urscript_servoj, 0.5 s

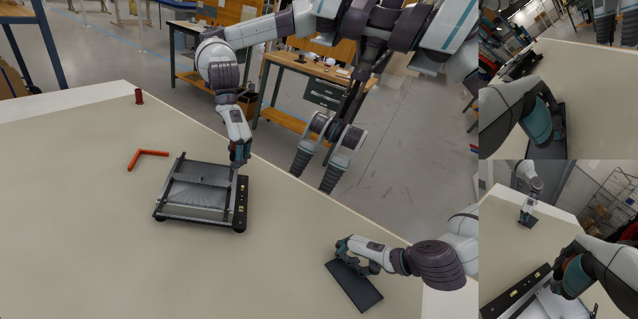R joints 56 54 -62 111 75 -57 -11, 588 -148 215, -2 0 -100, 50 87 -1, 22, tips 21 35 153, 33 77 154, 9 79 154. L joints 45 58 -69 89 107 -56 -87, 508 293 3, 0 -4 -100, 13 99 -4, 2, tips 24 -42 133, 27 -74 135, 9 -54 93. Torso joints 570. Base. Camera 1074 167 652, -68 -42 -60, -61 78 15
servoj([0.9740, 0.9378, -1.0787, 1.9304, 1.3030, -0.9901, -0.2003]) # right
rq_move(208) # right
set_thumb([0.021, 0.035, 0.153]) # right
set_index([0.033, 0.077, 0.154]) # right
set_middle([0.009, 0.079, 0.154]) # right
servoj([0.7922, 1.0109, -1.2127, 1.5582, 1.8759, -0.9832, -1.5214]) # left
rq_move(251) # left
set_thumb([0.024, -0.042, 0.133]) # left
set_index([0.027, -0.074, 0.135]) # left
set_middle([0.009, -0.054, 0.093]) # left
set_torso([0.570])
set_base([0.000, 0.000, 0.0000])

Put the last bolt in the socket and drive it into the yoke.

servoj([0.9750, 0.9380, -1.0783, 1.9316, 1.3030, -0.9914, -0.1990]) # right
rq_move(241) # right
set_thumb([0.023, 0.060, 0.145]) # right
set_index([0.031, 0.066, 0.151]) # right
set_middle([0.009, 0.065, 0.148]) # right
servoj([0.7894, 1.0081, -1.2128, 1.5568, 1.8738, -0.9807, -1.5217]) # left
set_base([0.000, 0.000, -0.0001])
